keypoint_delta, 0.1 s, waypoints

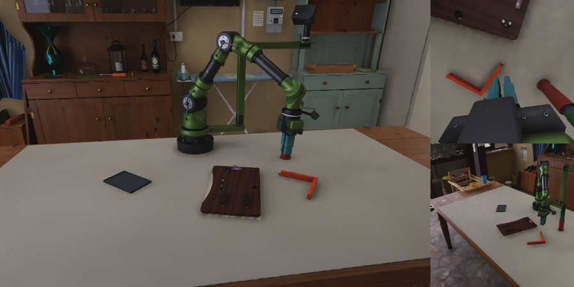R 259 406 980, -5 100 -2, -32 0 95, 11. Camera 507, 0 36 93, 100 0 0

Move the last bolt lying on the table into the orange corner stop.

R496504495504500505503500495
